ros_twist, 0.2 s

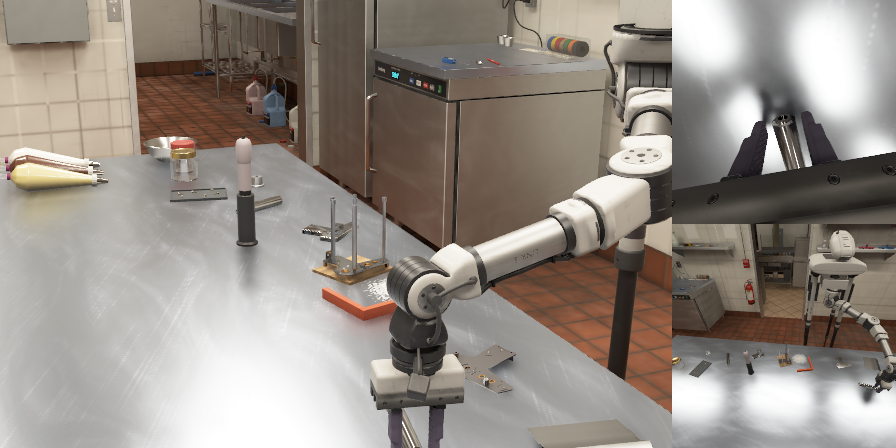R 812 312 16, 0 -1 -100, 98 -20 0, 39. Base. Camera 1268 1248 648, -33 -89 -30, -94 35 -1

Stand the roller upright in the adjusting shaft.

twist: {linear: {x: 0.000, y: 0.000, z: 0.000}, angular: {x: 0.01, y: 0.01, z: 0.00}}
gripper: {position: 0.037}
cmd_vel: {linear: {x: 0.000, y: 0.000}, angular: {z: 0.00}}
